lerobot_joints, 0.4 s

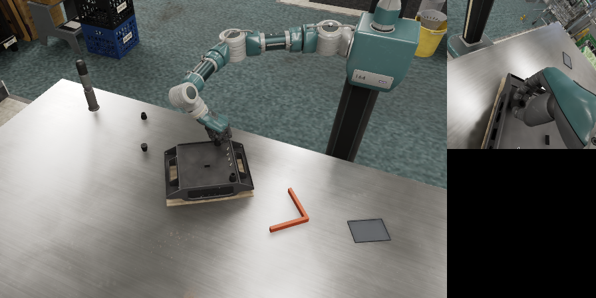R joints 75 70 -76 67 119 -102 -110, 463 -426 105, 0 0 -100, -34 94 0, 12, tips 15 33 125, 24 58 125, 6 63 125, -10 42 57, -21 41 52. Torso joints 606. Base. Camera 1332 -39 1010, -65 -27 -71, -39 92 1
{"j1.pos": 74.9, "j2.pos": 69.6, "j3.pos": -75.6, "j4.pos": 67.1, "j5.pos": 119.1, "j6.pos": -102.2, "j7.pos": -109.8, "grip.pos": 13, "thumb_x.pos": 15.1, "thumb_y.pos": 33.3, "thumb_z.pos": 124.8, "index_x.pos": 23.6, "index_y.pos": 58.2, "index_z.pos": 125.4, "middle_x.pos": 5.7, "middle_y.pos": 62.9, "middle_z.pos": 125.1, "ring_x.pos": -9.8, "ring_y.pos": 42.1, "ring_z.pos": 57.3, "little_x.pos": -21.4, "little_y.pos": 41.0, "little_z.pos": 52.3, "t1.pos": 605.8, "forward.pos": 0.0, "left.pos": 0.0, "turn_left.pos": 0.0}

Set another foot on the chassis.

{"j1.pos": 74.1, "j2.pos": 69.4, "j3.pos": -75.7, "j4.pos": 67.0, "j5.pos": 119.1, "j6.pos": -101.4, "j7.pos": -110.3, "grip.pos": 0, "thumb_x.pos": 16.0, "thumb_y.pos": 42.6, "thumb_z.pos": 122.6, "index_x.pos": 22.8, "index_y.pos": 55.2, "index_z.pos": 124.6, "middle_x.pos": 5.6, "middle_y.pos": 57.2, "middle_z.pos": 122.8, "ring_x.pos": -9.9, "ring_y.pos": 41.9, "ring_z.pos": 57.3, "little_x.pos": -20.9, "little_y.pos": 40.1, "little_z.pos": 53.1, "t1.pos": 605.8, "forward.pos": 0.1, "left.pos": 0.0, "turn_left.pos": 0.0}
